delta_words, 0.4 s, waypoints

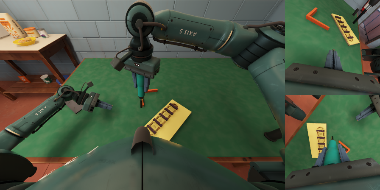R -4 254 276, 0 100 1, -86 0 50, 35. L -183 440 307, 84 54 0, 17 -28 -94, 3. Base. Head 0 48. Camera 514, 0 74 67, 100 0 0

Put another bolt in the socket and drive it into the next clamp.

R right 1 up 1 close 34 L right 105 up 10 near 25 tipaway 15 cw 6 tipright 20 open 3 B500500500 E499500
